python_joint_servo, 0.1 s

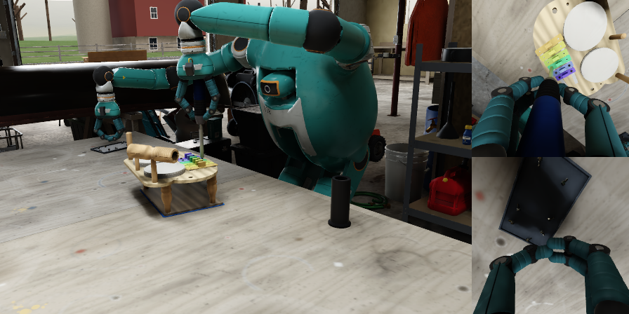R joints 56 65 -20 75 -113 98 57, 538 -468 42, 0 -1 -100, -68 73 0, 0, tips 0 -5 128, 12 3 129, -12 4 130. L joints 109 53 -66 87 -82 101 13, 535 132 211, -5 1 -100, 69 -72 -4, 17, tips 0 18 145, 12 -18 146, -12 -15 147. Torso joints 416. Base. Camera 1105 1008 383, -59 -76 -26, -79 62 -3
right.servo_j([0.983, 1.143, -0.341, 1.311, -1.967, 1.712, 1.002])
right.gripper.move(0.000)
right.move_thumb(0.000, -0.005, 0.128)
right.move_index(0.012, 0.003, 0.129)
right.move_middle(-0.012, 0.004, 0.130)
left.servo_j([1.899, 0.931, -1.158, 1.526, -1.440, 1.754, 0.231])
left.gripper.move(0.017)
left.move_thumb(0.000, 0.018, 0.145)
left.move_index(0.012, -0.018, 0.146)
left.move_middle(-0.012, -0.015, 0.147)
torso.move(0.416)
base.move(0.000, 0.000, 0.000)

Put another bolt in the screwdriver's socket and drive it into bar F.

right.move_thumb(0.000, -0.004, 0.128)
right.move_middle(-0.012, 0.003, 0.129)
left.servo_j([1.897, 0.929, -1.160, 1.530, -1.438, 1.755, 0.237])
left.gripper.move(0.002)
left.move_thumb(0.000, -0.008, 0.131)
left.move_index(0.012, 0.008, 0.134)
left.move_middle(-0.012, 0.002, 0.140)
